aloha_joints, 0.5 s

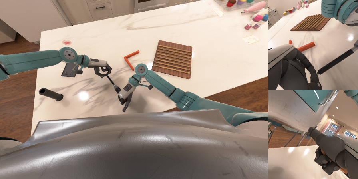R joints 31 8 -49 84 90 -90 -74, 254 54 29, -45 27 -85, -50 71 50, 0, tips 67 94 79, 22 38 64, 5 34 56. L joints 82 51 -104 97 112 -33 -24, 447 149 50, -28 -19 -94, -56 83 0, 0, tips 18 -39 106, 19 -52 108, 7 -45 63. Torso joints 280. Base. Head -4 68. Camera 136 -4 550, 37 -3 -93, -7 -100 0
[1.429, 0.887, -1.811, 1.690, 1.955, -0.579, -0.421, 0.00, 0.018, -0.039, 0.106, 0.019, -0.052, 0.108, 0.007, -0.045, 0.063, 0.547, 0.141, -0.857, 1.474, 1.571, -1.573, -1.296, 0.00, 0.067, 0.094, 0.079, 0.022, 0.038, 0.064, 0.005, 0.034, 0.056, 0.280, 0.000, 0.000, 0.000, -0.068, 1.186]

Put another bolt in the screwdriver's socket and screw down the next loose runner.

[1.420, 0.901, -1.801, 1.704, 1.961, -0.570, -0.436, 0.00, 0.019, -0.042, 0.105, 0.020, -0.046, 0.103, 0.007, -0.045, 0.063, 0.546, 0.143, -0.857, 1.479, 1.569, -1.572, -1.296, 0.00, 0.063, 0.096, 0.079, 0.023, 0.040, 0.059, 0.005, 0.039, 0.055, 0.280, 0.000, 0.000, 0.000, -0.067, 1.186]
